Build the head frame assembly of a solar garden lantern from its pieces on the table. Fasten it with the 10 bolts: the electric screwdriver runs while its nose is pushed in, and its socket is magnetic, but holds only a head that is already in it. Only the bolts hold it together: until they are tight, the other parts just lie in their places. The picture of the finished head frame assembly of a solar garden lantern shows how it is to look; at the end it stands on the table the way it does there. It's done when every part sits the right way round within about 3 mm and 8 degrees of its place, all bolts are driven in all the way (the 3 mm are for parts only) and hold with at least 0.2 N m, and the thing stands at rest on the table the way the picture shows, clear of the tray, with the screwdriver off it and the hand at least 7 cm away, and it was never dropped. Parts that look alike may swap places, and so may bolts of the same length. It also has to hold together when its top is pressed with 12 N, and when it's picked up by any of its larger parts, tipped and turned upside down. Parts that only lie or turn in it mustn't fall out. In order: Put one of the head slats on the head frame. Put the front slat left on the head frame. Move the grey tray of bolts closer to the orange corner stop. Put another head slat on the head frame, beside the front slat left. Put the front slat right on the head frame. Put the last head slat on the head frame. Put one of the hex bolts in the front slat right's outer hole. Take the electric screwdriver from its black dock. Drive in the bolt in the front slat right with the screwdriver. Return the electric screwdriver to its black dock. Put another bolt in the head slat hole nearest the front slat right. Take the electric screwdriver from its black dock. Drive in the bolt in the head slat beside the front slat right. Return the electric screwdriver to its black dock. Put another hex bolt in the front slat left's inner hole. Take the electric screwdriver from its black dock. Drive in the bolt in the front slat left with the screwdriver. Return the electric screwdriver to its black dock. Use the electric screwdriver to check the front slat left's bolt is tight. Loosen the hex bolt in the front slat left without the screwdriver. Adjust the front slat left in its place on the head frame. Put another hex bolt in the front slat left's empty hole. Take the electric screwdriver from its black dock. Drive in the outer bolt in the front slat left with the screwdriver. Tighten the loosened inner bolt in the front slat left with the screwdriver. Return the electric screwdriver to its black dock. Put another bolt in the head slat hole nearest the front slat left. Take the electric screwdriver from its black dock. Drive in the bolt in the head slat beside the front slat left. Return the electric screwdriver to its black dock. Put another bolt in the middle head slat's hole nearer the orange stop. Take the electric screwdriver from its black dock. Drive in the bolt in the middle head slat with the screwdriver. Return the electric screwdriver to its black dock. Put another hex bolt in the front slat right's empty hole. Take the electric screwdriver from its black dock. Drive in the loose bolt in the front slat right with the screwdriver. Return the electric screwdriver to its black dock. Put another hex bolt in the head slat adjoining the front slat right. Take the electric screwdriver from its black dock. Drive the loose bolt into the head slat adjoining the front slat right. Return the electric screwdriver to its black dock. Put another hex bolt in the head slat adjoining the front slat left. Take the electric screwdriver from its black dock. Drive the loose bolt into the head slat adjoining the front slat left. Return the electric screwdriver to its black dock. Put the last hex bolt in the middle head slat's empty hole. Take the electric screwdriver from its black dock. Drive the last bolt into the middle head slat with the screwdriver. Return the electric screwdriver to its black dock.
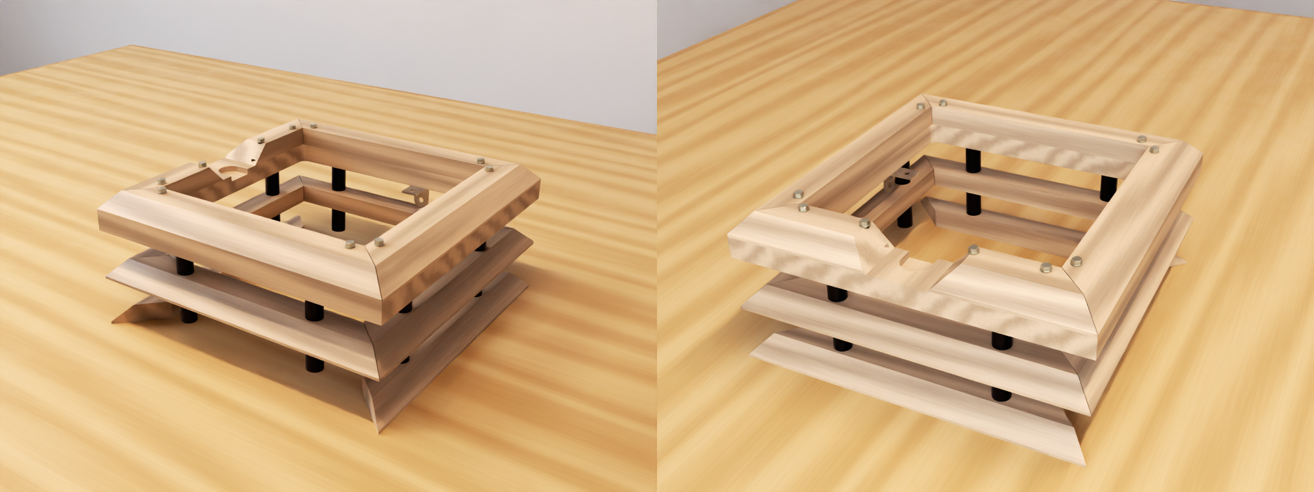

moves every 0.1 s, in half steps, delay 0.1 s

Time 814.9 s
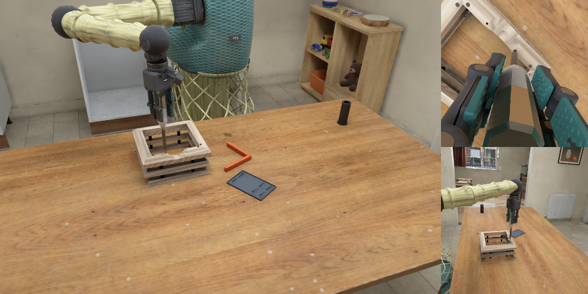C533 R455641514501600501434502425031e364592592

R503502500
R501502502
R501502502
R501502502
R501502502
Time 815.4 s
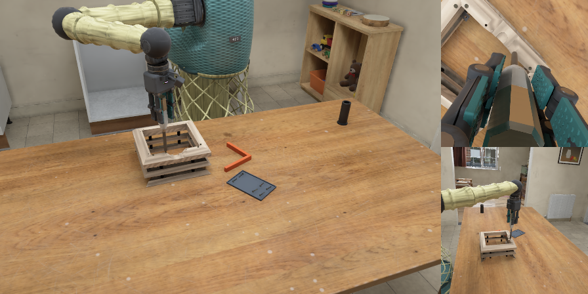C533 R456643514501600501434502425031e364592591

R501500502
R503500503
R503502503
R501502502
R501502502
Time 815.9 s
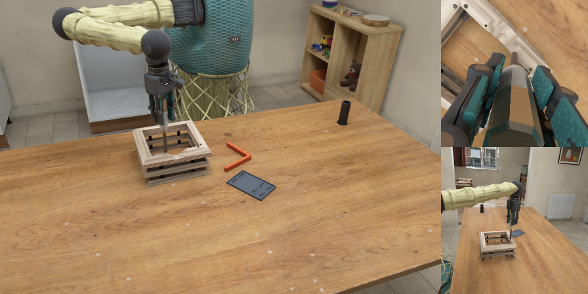C533 R456644514501600501434502425031e364592591

R500504500
hold
hold
hold
R501504502
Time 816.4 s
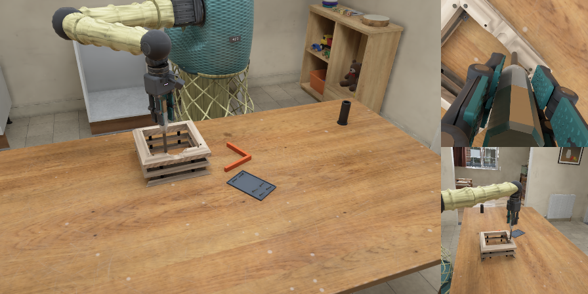C533 R456644514501600501434502425031e364592591

hold
hold
hold
R501504502
hold
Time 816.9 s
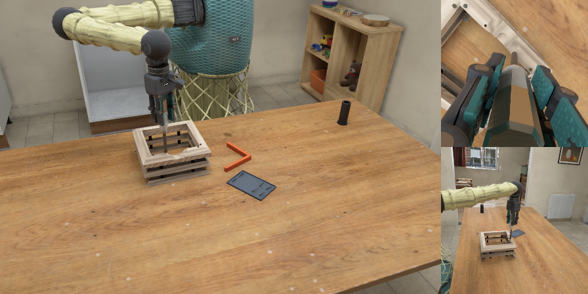C533 R456644514501600501434502425031e364593591

R500506500
hold
hold
hold
hold
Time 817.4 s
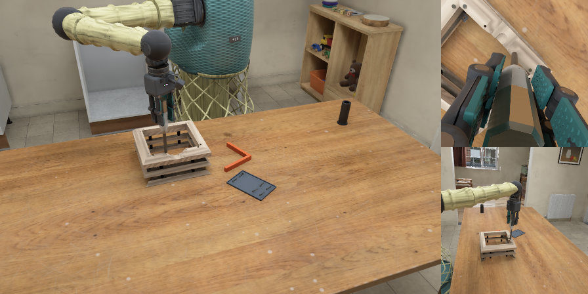C533 R456644513501600501434501425031e364593591

R501506502
hold
hold
hold
hold
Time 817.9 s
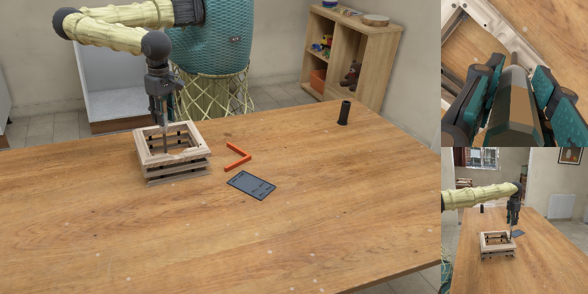C533 R456645513501600501434502425031e364593591

hold
R501504502
hold
hold
R501504502
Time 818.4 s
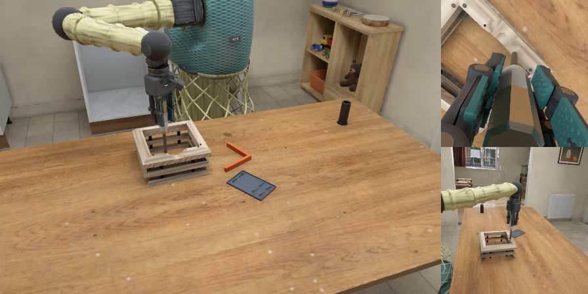C533 R456645514501600501434501425031e364593591

hold
hold
R500506500
hold
hold
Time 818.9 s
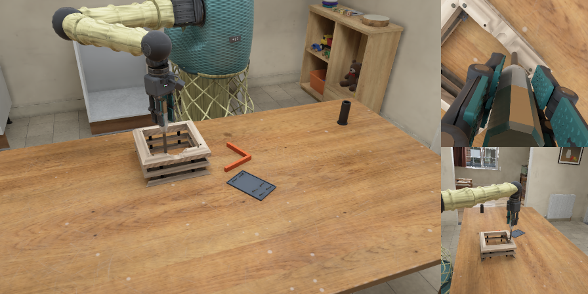C533 R456645514501600501434501425031e364593591

hold
hold
R501506502
hold
hold
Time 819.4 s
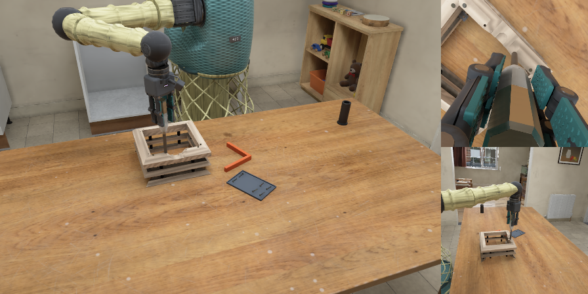C533 R456645514501600501434502425031e364593591

hold
hold
hold
hold
hold
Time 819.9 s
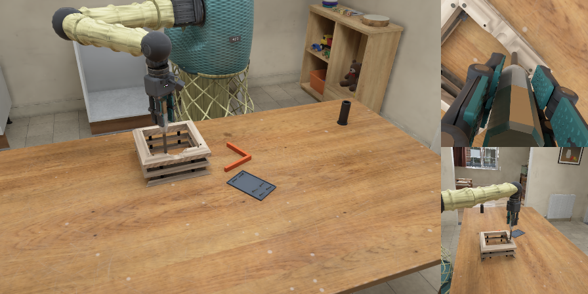C533 R456645514501600501434501425031e364593591

R503506500
hold
R500506500
hold
hold
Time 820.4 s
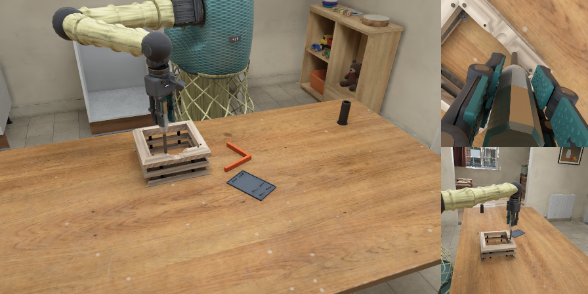C533 R456645514501600501434502425031e364593591

R501506502
hold
hold
R500506500
hold
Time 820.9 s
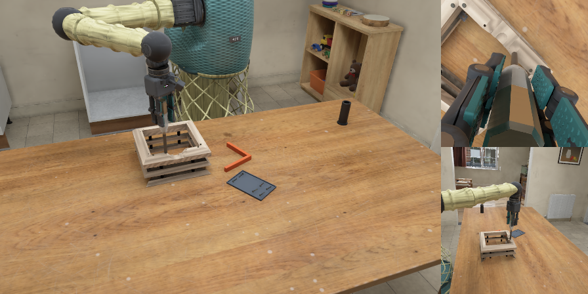C533 R456645514501600501434501425031e364593591

hold
R501508502
hold
hold
hold
hold
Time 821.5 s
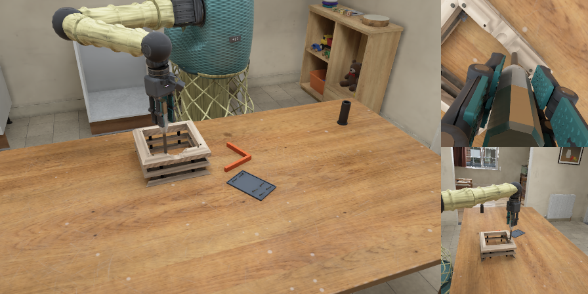C533 R456646514501600501434501425031e364593591

hold
R502508499
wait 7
R501508502
hold
hold
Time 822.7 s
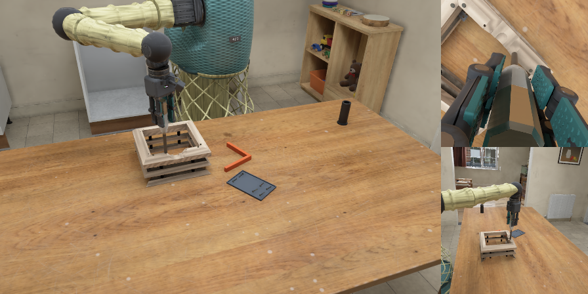C533 R456646514501600501434501425031e364593591

R500508500
hold
hold
hold
hold
hold
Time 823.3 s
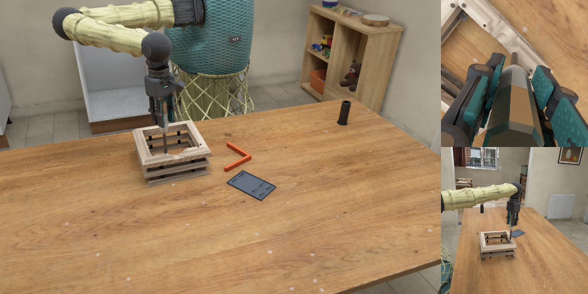C533 R456646514501600501434501425031e364593591

hold
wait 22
R501506502
R503502500
R502496499
R500492500
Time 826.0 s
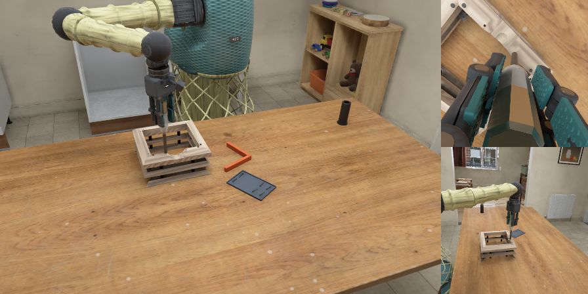C533 R456645514501600501434501425031e364593591

R500486500
R501476502
R505460503
R513452507
R527466517498496501500
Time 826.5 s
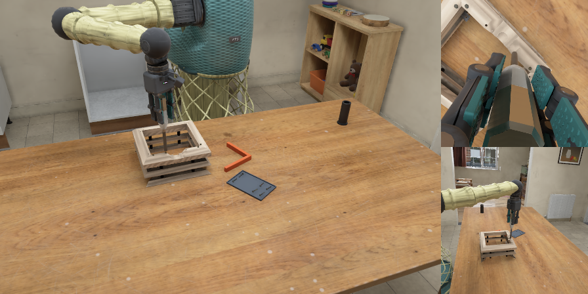C533 R456641513501600501434502425031e365591591

R540482524501492502500
R553494534501488502500
R564496541500486500500e521498481
R577498548500486500500
R588502552500484500500
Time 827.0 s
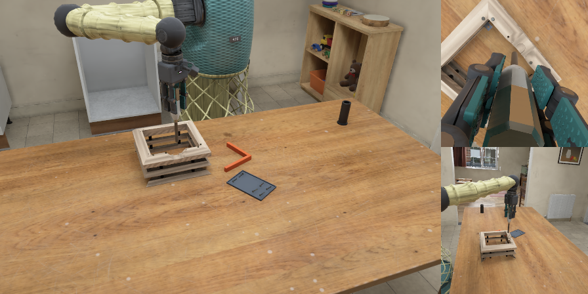C533 R467636520500600501440501420031e368589588

R592500554500482500500
R592496557502482499500e544490469
R589494556502482499500
R590496554500482500500
R591494552499482498500e556484465
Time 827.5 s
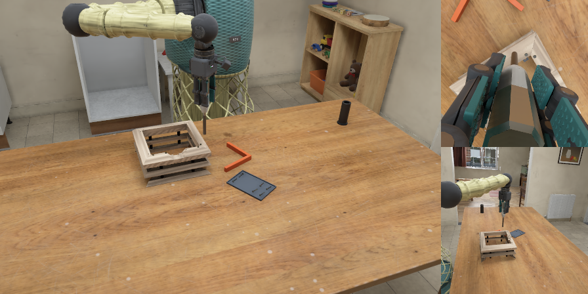C533 R491637535500600501453501412031e380586579

R592494554499482498500
R591496555502482499500e565488466
R588498552500484500500
R589498549500482500500e573488466
R590496551500482500500
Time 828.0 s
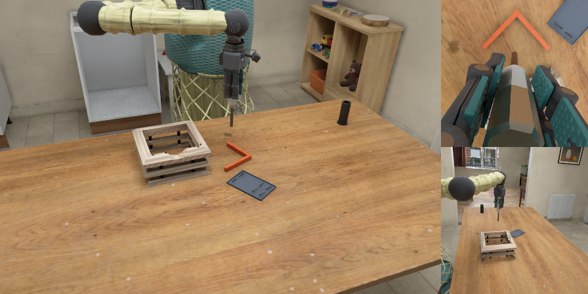C533 R515637549500600501468501405031e397582570

R591498552502482499500e580490471
R592496554499482498500
R592496554499482498500e586490476
R591496552500482500500
R591498552500482500500e592492480
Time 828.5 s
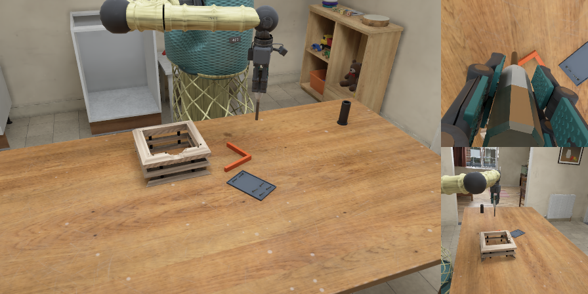C533 R540636562500600500485500401031e420578562

R591496552500482500500
R590498554502484499500e594494489
R591500555500484497500
R589500556499482498500e596496494
R589496556500482500500
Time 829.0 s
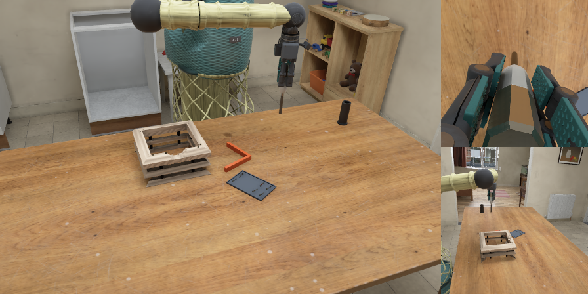C533 R564637576500600501501501400031e445575558

R588498555500482500500e598498503
R588496552499482498500
R588498552499482498500e597500512
R588496552500482500500
R590500554500482500500e598502519
